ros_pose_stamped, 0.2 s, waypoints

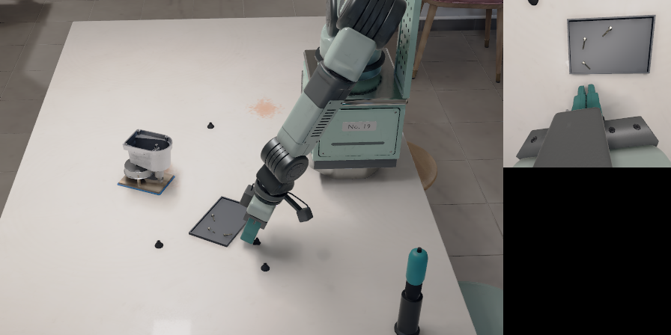R 249 317 24, 32 -11 -94, -34 -94 -1, 6. Camera 282 1589 1091, -3 -82 -57, -100 4 -1
pose: {position: {x: 0.2493, y: 0.3171, z: 0.0241}, orientation: {x: 0.971, y: -0.171, z: 0.167, w: 0.026}}
gripper: {position: 0.0060}

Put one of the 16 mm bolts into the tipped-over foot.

pose: {position: {x: 0.2468, y: 0.3174, z: 0.0225}, orientation: {x: 0.971, y: -0.171, z: 0.167, w: 0.026}}
gripper: {position: 0.0000}
